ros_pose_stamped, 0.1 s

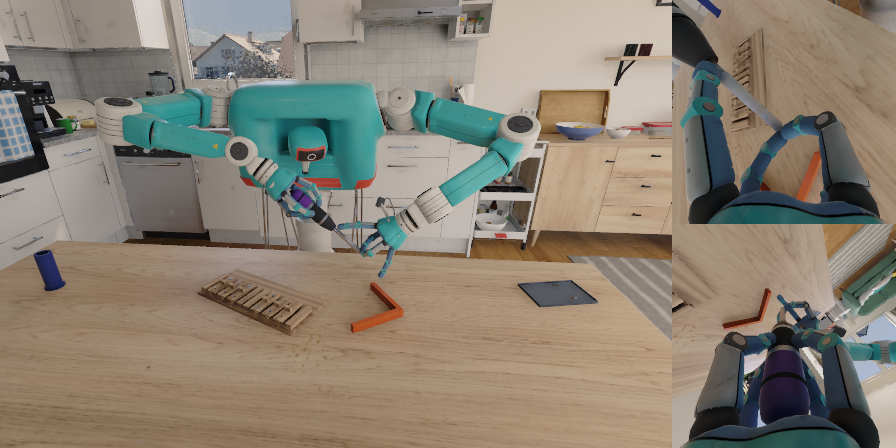R 325 64 215, -1 75 -66, -2 66 75, 28, tips 0 -21 123, 20 0 122, 0 21 122, -20 0 122. L 324 184 102, 0 -79 -62, -100 0 0, 0, tips 0 5 110, 84 0 118, 0 -4 109, -84 0 118. Base. Camera 1140 234 535, -91 -12 -40, -13 99 -2
right_pose: {position: {x: 0.3254, y: 0.0636, z: 0.2146}, orientation: {x: -0.011, y: 0.911, z: 0.413, w: 0.002}}
right_gripper: {position: 0.0284}
right_thumb: {thumb_x: 0.0000, thumb_y: -0.0206, thumb_z: 0.1226}
right_index: {index_x: 0.0201, index_y: 0.0000, index_z: 0.1218}
right_middle: {middle_x: 0.0000, middle_y: 0.0211, middle_z: 0.1220}
right_ring: {ring_x: -0.0201, ring_y: 0.0000, ring_z: 0.1221}
left_pose: {position: {x: 0.3237, y: 0.1839, z: 0.1016}, orientation: {x: 0.636, y: -0.635, z: 0.311, w: 0.308}}
left_gripper: {position: 0.0000}
left_thumb: {thumb_x: 0.0000, thumb_y: 0.0052, thumb_z: 0.1104}
left_index: {index_x: 0.0838, index_y: 0.0000, index_z: 0.1177}
left_middle: {middle_x: 0.0000, middle_y: -0.0043, middle_z: 0.1095}
left_ring: {ring_x: -0.0837, ring_y: 0.0000, ring_z: 0.1177}
base: {forward: 0.0000, left: 0.0000, turn_left: 0.000}

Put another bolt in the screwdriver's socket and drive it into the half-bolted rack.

right_pose: {position: {x: 0.3251, y: 0.0568, z: 0.2161}, orientation: {x: 0.056, y: 0.903, z: 0.425, w: -0.028}}
right_gripper: {position: 0.0137}
right_thumb: {thumb_x: -0.0010, thumb_y: 0.0033, thumb_z: 0.1086}
right_index: {index_x: -0.0060, index_y: -0.0040, index_z: 0.1067}
right_middle: {middle_x: -0.0040, middle_y: -0.0089, middle_z: 0.1020}
right_ring: {ring_x: 0.0099, ring_y: -0.0030, ring_z: 0.1022}
left_pose: {position: {x: 0.3235, y: 0.1838, z: 0.1016}, orientation: {x: 0.636, y: -0.635, z: 0.311, w: 0.308}}
left_thumb: {thumb_x: 0.0000, thumb_y: 0.0044, thumb_z: 0.1094}
left_index: {index_x: 0.0837, index_y: 0.0000, index_z: 0.1178}
left_middle: {middle_x: 0.0000, middle_y: -0.0024, middle_z: 0.1084}
left_ring: {ring_x: -0.0838, ring_y: 0.0000, ring_z: 0.1176}
base: {forward: 0.0001, left: 0.0000, turn_left: -0.001}
